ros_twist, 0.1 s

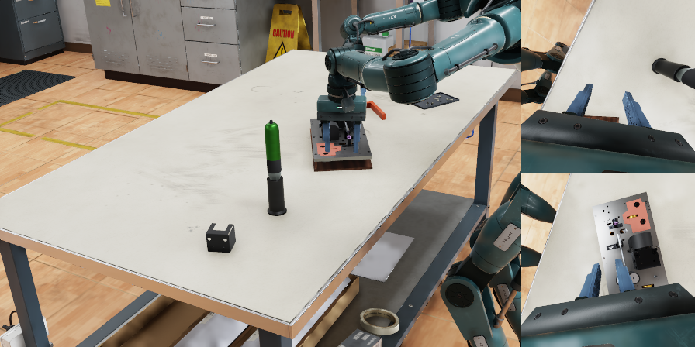R 511 -17 136, -25 41 -88, 86 52 -1, 27. L 383 338 149, 1 2 -100, 93 38 2, 55. Base. Camera -280 1661 776, 51 -75 -42, -84 -53 -7

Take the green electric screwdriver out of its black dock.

right_twist: {linear: {x: -0.091, y: -0.222, z: -0.001}, angular: {x: 0.00, y: 0.00, z: 0.00}}
right_gripper: {position: 0.031}
left_twist: {linear: {x: 0.111, y: 0.061, z: 0.085}, angular: {x: 0.31, y: -0.07, z: -1.12}}
left_gripper: {position: 0.059}
cmd_vel: {linear: {x: 0.000, y: 0.000}, angular: {z: 0.00}}
